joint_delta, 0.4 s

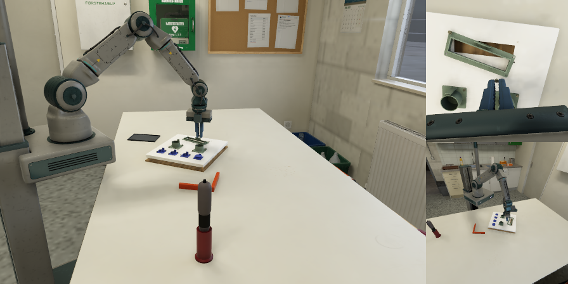R joints -6 49 -19 97 29 37 -70, 609 -56 85, 5 5 -100, 65 -76 -1, 6. Torso joints 546. Base. Camera -253 -1186 569, 60 72 -34, 77 -64 2

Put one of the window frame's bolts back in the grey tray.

R319548386431439694814494 B500500500
